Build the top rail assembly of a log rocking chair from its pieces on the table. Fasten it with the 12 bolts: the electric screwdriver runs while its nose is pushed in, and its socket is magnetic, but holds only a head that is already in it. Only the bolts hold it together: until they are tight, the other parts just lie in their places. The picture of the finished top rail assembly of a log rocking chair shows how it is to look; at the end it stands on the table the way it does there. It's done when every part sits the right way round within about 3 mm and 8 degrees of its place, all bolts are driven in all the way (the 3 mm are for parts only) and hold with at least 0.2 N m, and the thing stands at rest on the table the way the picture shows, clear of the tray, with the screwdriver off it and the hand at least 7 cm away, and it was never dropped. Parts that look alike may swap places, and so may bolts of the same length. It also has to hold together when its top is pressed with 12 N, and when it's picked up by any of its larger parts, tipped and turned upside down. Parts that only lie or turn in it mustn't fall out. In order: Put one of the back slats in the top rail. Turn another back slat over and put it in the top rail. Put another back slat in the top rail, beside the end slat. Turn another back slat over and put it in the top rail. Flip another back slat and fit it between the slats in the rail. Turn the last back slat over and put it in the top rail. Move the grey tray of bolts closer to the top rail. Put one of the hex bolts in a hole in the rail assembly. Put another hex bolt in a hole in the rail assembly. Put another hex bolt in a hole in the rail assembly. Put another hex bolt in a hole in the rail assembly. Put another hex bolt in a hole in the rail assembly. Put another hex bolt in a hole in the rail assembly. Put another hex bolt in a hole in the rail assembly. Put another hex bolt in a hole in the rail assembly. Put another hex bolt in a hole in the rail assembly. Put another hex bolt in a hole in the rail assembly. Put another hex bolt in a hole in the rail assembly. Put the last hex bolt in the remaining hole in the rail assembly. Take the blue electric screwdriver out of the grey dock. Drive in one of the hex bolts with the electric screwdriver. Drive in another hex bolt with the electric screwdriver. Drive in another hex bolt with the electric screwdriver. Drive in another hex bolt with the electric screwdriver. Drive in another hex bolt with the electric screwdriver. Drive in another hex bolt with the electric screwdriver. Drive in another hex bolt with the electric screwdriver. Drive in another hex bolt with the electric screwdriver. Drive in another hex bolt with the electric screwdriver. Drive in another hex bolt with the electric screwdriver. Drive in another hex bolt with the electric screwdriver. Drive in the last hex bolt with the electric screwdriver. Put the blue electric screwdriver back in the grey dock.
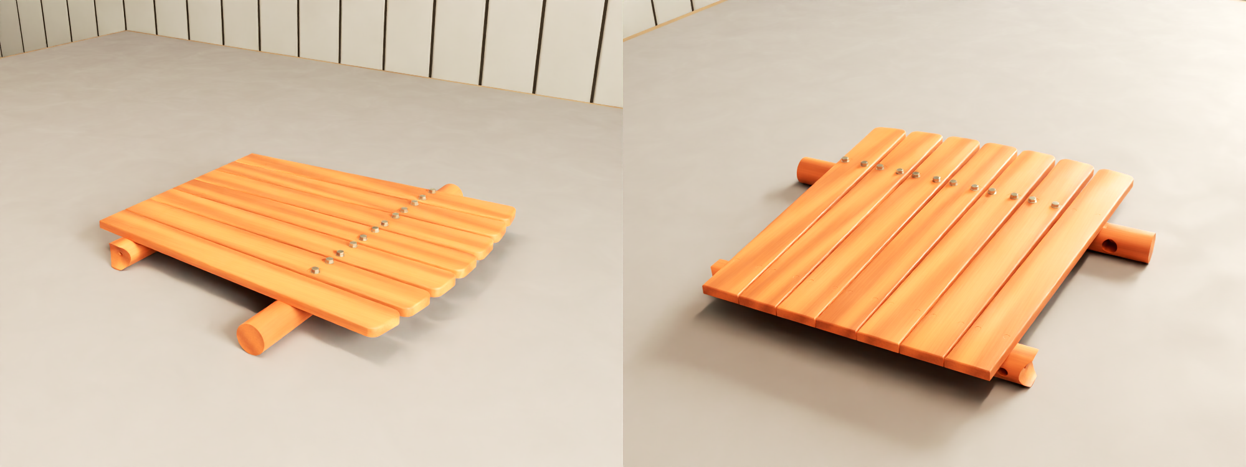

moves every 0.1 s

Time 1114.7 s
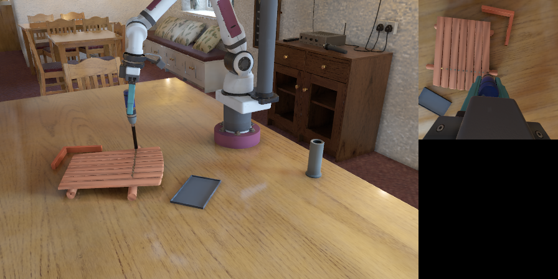C525 R435597524481598498488500599030

R500503501
hold
hold
R500503500
R500504500
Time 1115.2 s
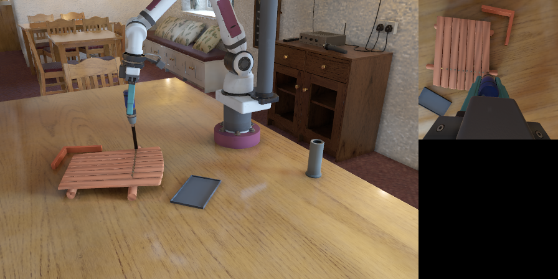C525 R435597524482598498488500599030

hold
R501503501
hold
hold
hold
